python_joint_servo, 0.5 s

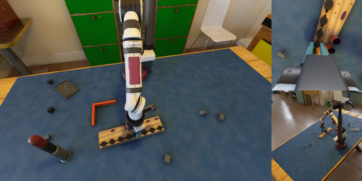R joints 9 46 95 -11 45 53, 431 -67 36, 0 0 -100, -96 -27 0, 22. Camera 654 -95 614, -63 9 -77, 18 98 -3
arm.servo_j([0.155, 0.797, 1.665, -0.200, 0.785, 0.933])
arm.gripper.move(0.022)

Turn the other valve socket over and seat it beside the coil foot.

arm.servo_j([0.153, 0.801, 1.667, -0.203, 0.777, 0.941])
arm.gripper.move(0.019)
